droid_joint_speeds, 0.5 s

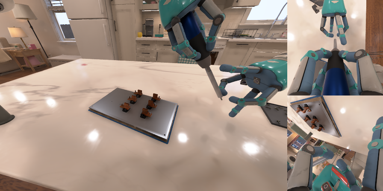R joints 25 44 -17 103 103 -86 -156, 390 -192 116, -17 80 -57, -98 -21 0, 13, tips 0 -13 111, 93 0 112, 0 13 111, -93 0 112. L joints 81 25 -60 92 -84 66 -52, 408 -97 226, -13 -60 -79, -61 -58 54, 23, tips 0 19 122, 18 0 122, 0 -18 121, -19 0 122. Torso joints 411. Base. Camera 166 7 262, 83 7 -56, 8 -100 0

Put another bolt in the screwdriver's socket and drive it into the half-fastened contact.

[-0.05, 0.24, 0.18, -0.20, 0.13, -0.21, -0.19, 0.90, 0.000, -0.002, 0.003, 0.001, 0.000, 0.000, 0.000, 0.005, 0.005, 0.001, 0.000, -0.001, 0.10, 0.12, 0.05, -0.16, 0.14, 0.25, -0.31, 0.93, 0.000, 0.000, 0.000, 0.000, 0.000, 0.000, 0.000, 0.000, 0.000, 0.000, 0.000, 0.000, 0.000, 0.000, 0.000, 0.000]
